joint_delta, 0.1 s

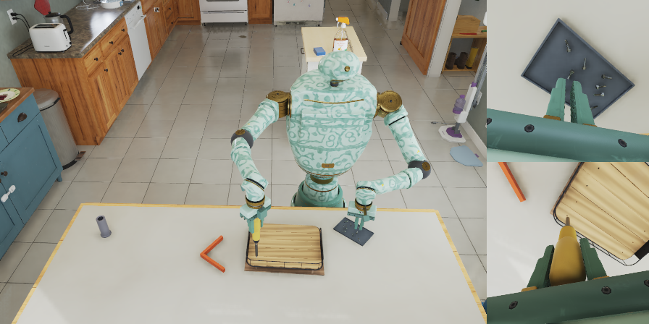R joints 94 32 -80 51 121 -115 12, 629 -317 233, -1 0 -100, -71 71 0, 34. L joints 52 28 -68 101 89 -115 -93, 425 116 35, 0 0 -100, -26 -97 0, 9. Torso joints 321. Base. Camera 1642 -248 1305, -79 -8 -60, -7 100 -4

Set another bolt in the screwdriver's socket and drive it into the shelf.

R494501501501493507495466 L500500500501500500500501 B500500500
